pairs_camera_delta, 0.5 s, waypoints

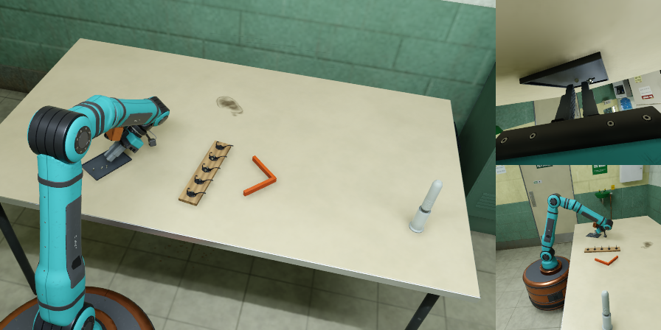R -485 -31 1657, -72 70 6, 55 62 -56, 12. Base. Camera 1199, 5 -71 -71

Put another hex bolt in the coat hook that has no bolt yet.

position x=-1 y=+5 z=+5 rotation rx=+0.0 ry=+0.1 rz=-0.3 grip=-3
